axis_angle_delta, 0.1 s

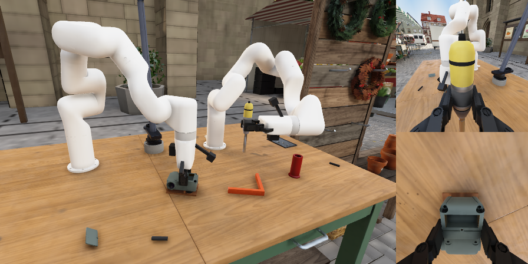R 397 23 63, 0 0 -100, 85 -52 0, 61. L 420 269 236, -34 -94 0, -94 34 1, 31. Camera 1054 -230 480, -86 39 -33, 41 91 3

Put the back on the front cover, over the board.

right position: 0.0 0.0 0.0; rotation: -0.98 0.18 0.03 0.1; gripper: 7.6
left position: 0.0 0.0 0.0; rotation: -0.92 0.25 0.29 0.1; gripper: 0.0
